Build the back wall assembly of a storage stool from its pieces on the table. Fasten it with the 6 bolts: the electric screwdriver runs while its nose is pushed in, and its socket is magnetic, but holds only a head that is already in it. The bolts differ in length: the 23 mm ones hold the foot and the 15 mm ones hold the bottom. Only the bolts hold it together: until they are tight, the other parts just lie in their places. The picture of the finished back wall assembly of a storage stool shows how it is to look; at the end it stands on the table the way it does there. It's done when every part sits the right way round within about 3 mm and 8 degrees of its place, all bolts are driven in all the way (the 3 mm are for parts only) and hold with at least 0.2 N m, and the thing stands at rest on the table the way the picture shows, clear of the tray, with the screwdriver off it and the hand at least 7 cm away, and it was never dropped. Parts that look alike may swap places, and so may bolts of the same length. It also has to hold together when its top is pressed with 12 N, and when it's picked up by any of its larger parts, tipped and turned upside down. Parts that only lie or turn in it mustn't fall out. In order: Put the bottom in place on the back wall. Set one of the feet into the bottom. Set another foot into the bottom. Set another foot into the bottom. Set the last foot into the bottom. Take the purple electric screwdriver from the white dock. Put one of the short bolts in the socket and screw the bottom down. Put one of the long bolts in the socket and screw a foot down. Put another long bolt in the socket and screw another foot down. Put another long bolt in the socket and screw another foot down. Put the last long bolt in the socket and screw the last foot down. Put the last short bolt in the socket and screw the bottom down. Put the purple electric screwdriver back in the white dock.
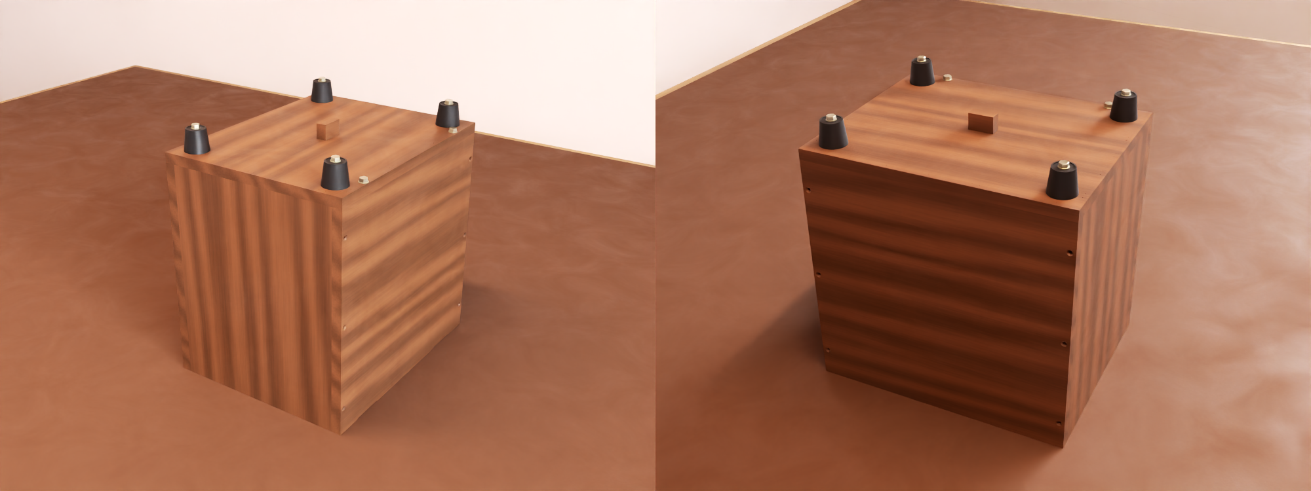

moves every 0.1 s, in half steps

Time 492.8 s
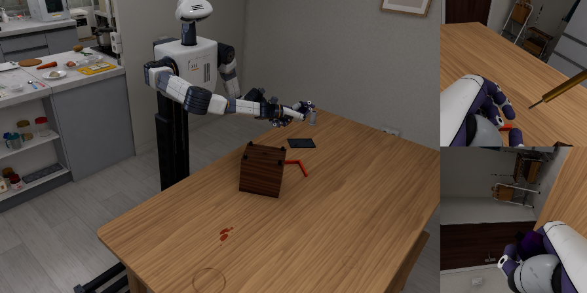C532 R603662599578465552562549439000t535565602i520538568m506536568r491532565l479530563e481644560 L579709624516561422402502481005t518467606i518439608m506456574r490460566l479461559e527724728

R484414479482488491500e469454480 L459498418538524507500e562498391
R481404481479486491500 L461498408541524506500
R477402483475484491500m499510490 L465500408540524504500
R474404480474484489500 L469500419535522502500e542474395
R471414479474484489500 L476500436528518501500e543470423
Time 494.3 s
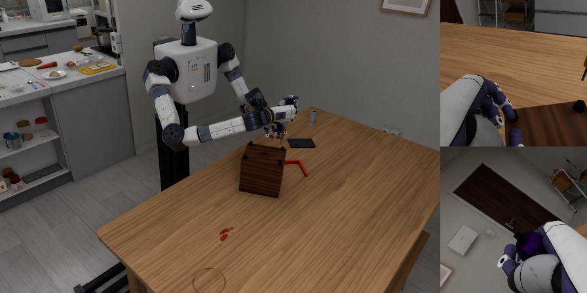C532 R578654585543491590590495456000t535565602i520538568m505536568r491532564l479530563e458686560 L568710599498587450400500506005t517467606i518439608m506456574r490460566l479461559e546717693

R489574492485490492500
R491566496488494495500
R495552498492496497500m501509489
R496538500
R498524501497498499500
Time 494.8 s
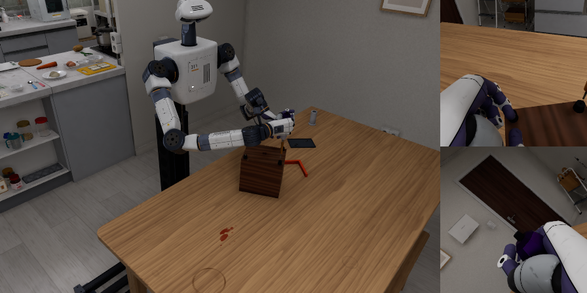C532 R577669584539496592591489461000t535565602i520538568m506536568r491532564l479530562e458695566 L568710599498587450400500506005t517467606i518439608m506456574r490460566l479461559e546717692

R499514503
R500504500
hold
Rm500510490
hold
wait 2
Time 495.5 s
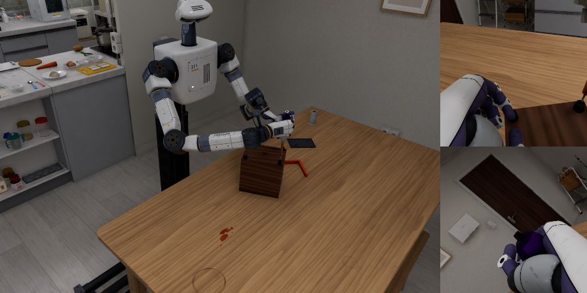C532 R577670584539496592591488461000t535565602i520538568m505536568r491532564l479530562e458696567 L568710599498587450400500506005t517467606i518439608m506456574r490460566l479461559e546717692

Rr499512488
Rt498503498m499510490
hold
hold
Ri501509488
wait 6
Rm500509490
hold
hold
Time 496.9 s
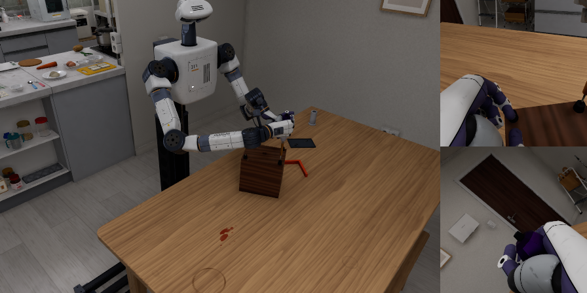C532 R577670584539496592591488461000t535565602i520538568m505536568r491532564l479530562e458696567 L568710599498587450400500506005t517467606i518439608m506456574r490460566l479461559e546717692

hold
R501502502
R501506502e497498499
R499508503m501509489l499509485
Ri501509489
